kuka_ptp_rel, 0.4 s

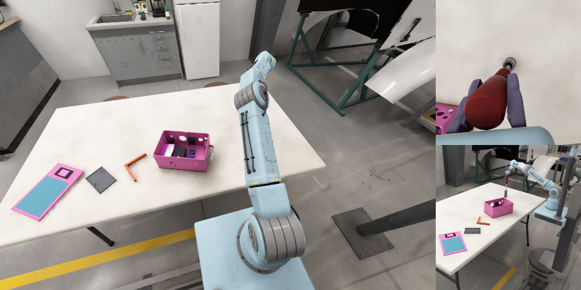R joints 5 67 -51 44 -97 -73 -20, 796 -248 1043, 43 -3 -90, -5 -100 0, 34. Torso joints 584. Base. Camera 14 166 1566, 61 -16 -78, -25 -97 0

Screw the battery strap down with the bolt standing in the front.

PTP_REL {A1 0.04, A2 -0.28, A3 -0.04, A4 -0.09, A5 -0.05, A6 -0.36, A7 0.24}
GRIP(24.5)
